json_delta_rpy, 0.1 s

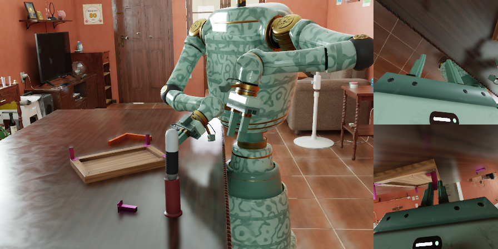R 445 45 68, 83 -10 -55, 11 99 0, 12. L 403 329 162, 25 -7 -97, -26 -97 0, 50. Base. Camera 1145 1125 483, -56 -79 -26, -81 59 -3

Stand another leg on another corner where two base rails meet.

{"right": {"position": {"x": 0.2, "y": 0.0, "z": -2.4}, "grip": 0.00}}
